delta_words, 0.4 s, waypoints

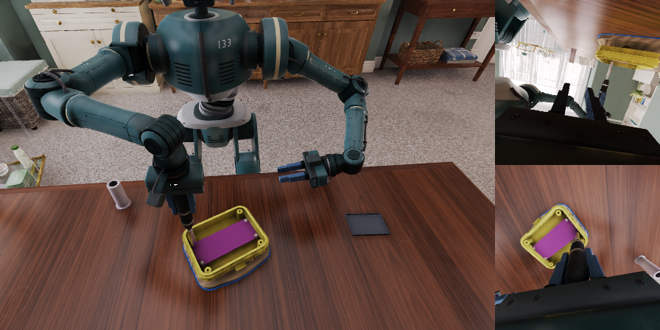R -150 491 380, 0 100 0, -100 0 -8, 30. L 103 562 561, -98 18 -7, 7 0 -100, 30. Base. Camera 1462, 0 68 73, 100 0 0

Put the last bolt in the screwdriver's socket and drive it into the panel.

R down 9 tipaway 0 close 30 L right 0 tipaway 0
